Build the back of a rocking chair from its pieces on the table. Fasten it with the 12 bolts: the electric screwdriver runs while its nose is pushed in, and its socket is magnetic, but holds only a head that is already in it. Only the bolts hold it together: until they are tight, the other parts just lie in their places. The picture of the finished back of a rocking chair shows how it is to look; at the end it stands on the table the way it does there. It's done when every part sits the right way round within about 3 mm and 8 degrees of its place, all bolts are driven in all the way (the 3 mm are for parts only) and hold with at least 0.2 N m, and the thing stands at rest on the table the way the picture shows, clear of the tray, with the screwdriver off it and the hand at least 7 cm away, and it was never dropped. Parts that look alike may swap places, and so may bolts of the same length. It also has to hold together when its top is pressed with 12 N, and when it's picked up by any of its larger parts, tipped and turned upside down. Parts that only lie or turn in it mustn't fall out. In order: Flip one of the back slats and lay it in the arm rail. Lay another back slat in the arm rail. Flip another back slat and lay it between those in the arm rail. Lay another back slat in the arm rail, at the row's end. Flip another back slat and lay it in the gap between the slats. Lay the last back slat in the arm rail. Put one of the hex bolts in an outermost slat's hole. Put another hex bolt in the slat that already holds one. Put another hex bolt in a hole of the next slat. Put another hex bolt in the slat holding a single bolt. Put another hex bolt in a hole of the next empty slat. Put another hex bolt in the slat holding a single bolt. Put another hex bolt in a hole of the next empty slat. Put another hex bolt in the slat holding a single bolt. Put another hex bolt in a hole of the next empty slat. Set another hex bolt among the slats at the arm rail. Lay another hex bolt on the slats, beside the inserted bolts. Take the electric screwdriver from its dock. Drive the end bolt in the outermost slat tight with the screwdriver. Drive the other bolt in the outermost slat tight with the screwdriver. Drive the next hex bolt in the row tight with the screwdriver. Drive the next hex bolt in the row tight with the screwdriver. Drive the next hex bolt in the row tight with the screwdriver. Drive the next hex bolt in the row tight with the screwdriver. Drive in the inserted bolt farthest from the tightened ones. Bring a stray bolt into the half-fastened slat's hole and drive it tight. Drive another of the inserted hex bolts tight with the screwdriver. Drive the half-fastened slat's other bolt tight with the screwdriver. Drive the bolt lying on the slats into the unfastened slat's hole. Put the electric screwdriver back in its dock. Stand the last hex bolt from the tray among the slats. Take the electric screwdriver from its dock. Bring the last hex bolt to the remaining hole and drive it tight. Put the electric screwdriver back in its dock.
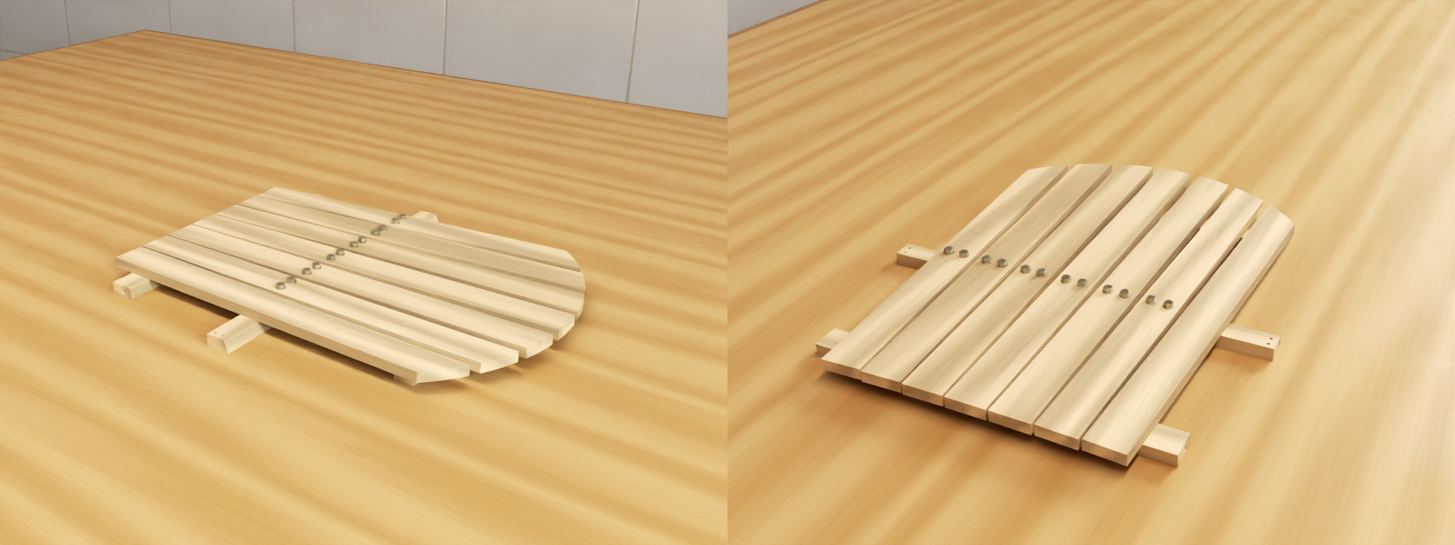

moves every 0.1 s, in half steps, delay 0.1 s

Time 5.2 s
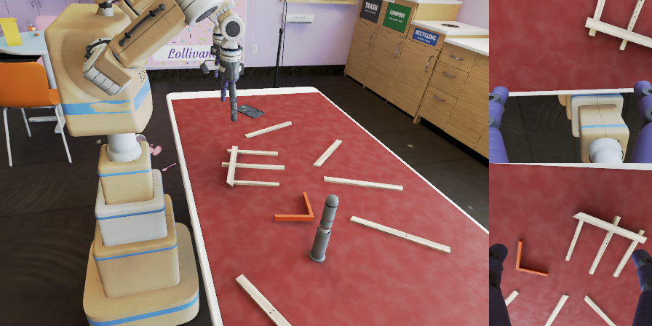C534 R494605484500600500474500597126t500426646i500574647e474522434 L482613566500600501527501404126t500575646i500426647e438523596

R498498501 L498498501
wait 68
Rt500506500i500493500 Lt500493500i500507500
Rt500512500i500488500 Lt500488500i500512500
Rt500511500i500489500 Lt500489500i500512500
Rt500509499i500490499 Lt500491500i500511500
Rt500507500i500489500 Lt500493500i500511500
Rt500506500i500489500 Li500511500
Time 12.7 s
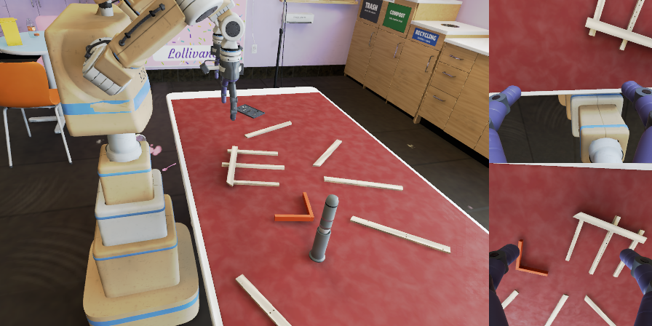C534 R494605484500600500474500597106t500438646i500561647e474522434 L482613566500600501527501404106t500562646i500439647e438523596

Rt500506500i500488500 Lt500495500i500511500
Rt500506500i500489498 Lt500494500i500511498
Rt500507500i500489493 Lt500492500i500511494
Rt500508500i500488488 Lt500492499i500512488
Rt500508499i500488486 Lt500492499i500512486
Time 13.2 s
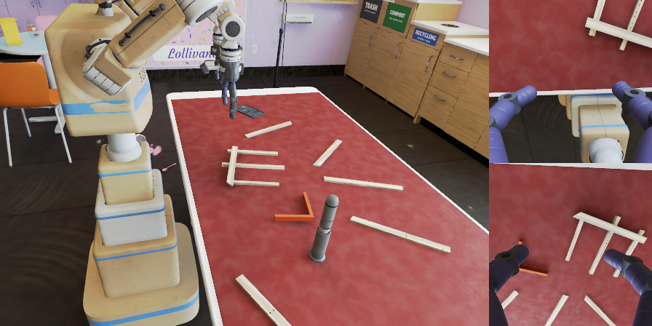C534 R494605484500600500474500597075t500449646i500541643e474522434 L482613566500600501527501404075t500550646i500459643e438523596

Rt500508495i500489490 Lt500492496i500511490
Rt500508492i500496495 Lt500492492i500504494
Rt500509489i500497498 Lt500491490i500503498
Rt500512488i500497499 Lt500488488i500503499
Rt500510492 Lt500490491
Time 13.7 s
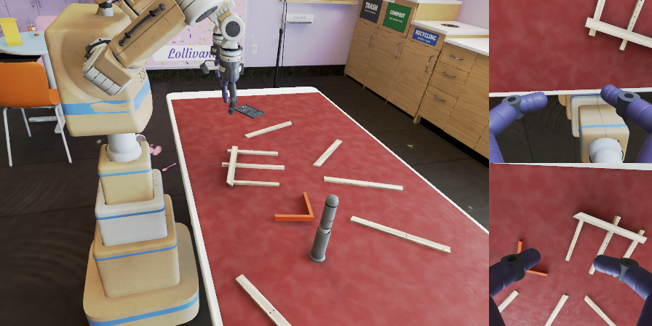C534 R494605484500600500474500597049t500464636i500529631e474522434 L482613566500600501527501404050t500537637i500471631e438523596

Rt500506498i500499500 Lt500494498i500502500
Rt500499504i500492497 Lt500501504i500509497
Rt500505501i500483493 Lt500495501i500517493
Rt500513495i500476488 Lt500486494i500524487
Rt500514491i500482491 Lt500486490i500517491
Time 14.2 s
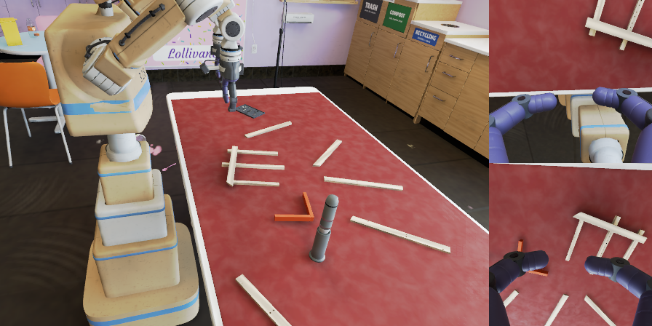C534 R494605484500600500474500597028t500473633i500517626e474522434 L482613566500600501527501404028t500527633i500483626e438523596

Rt500497498i500514506 Lt500503498i500486506
hold
hold
hold
Rt500499501 Lt500501501
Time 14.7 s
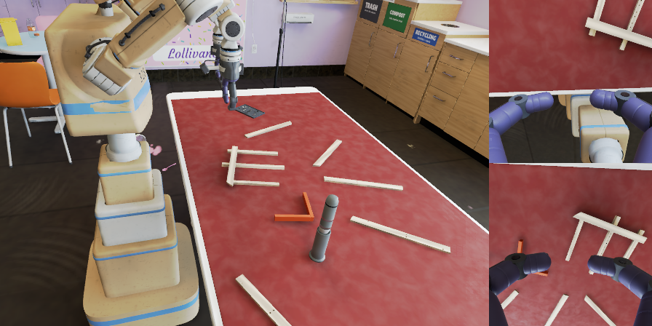C534 R494605484500600500474500597036t500473630i500525630e474522434 L482613566500600501527501404035t500527630i500475630e438523596

Lt500501501
Rt500500499 Lt500501500
Rt500500499 Lt500500499
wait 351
B501500498
B503497487
B507494470
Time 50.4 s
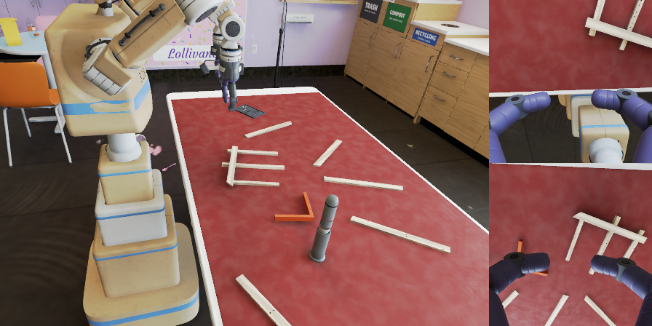C534 R494605484500600500474500597038t500473630i500527630e474522433 L482613566500600501527501404038t500528630i500473630e438523596

R499498496 B510490453
B513488442
B513488440
B513488442
B510490455
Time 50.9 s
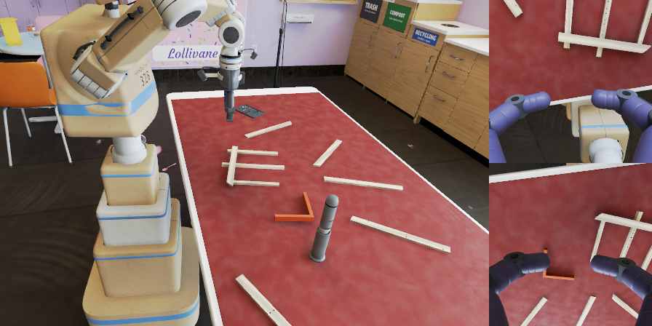C534 R494605464500600500491500600038t500473630i500527630e466522418 L497614547500600501510501401038t500528630i500473630e458523584

B507494471
B503498486
B504498483
B509495468
B514493452
